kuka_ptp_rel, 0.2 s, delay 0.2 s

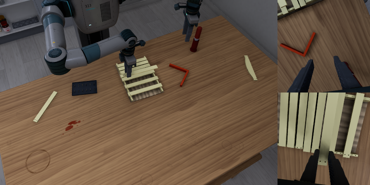R joints 94 16 -88 109 -85 93 -170, 507 9 115, 0 -2 -100, 99 -11 0, 23. L joints 98 69 -76 117 -77 108 -59, 481 402 217, 0 0 -100, -94 34 0, 52. Torso joints 579. Base. Camera 1269 -336 1133, -50 27 -82, 46 89 2

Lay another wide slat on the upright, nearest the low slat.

R: PTP_REL {A1 -1.49, A2 0.01, A3 -1.07, A4 0.40, A5 -1.84, A6 -0.93, A7 0.35}
R: GRIP(19.5)
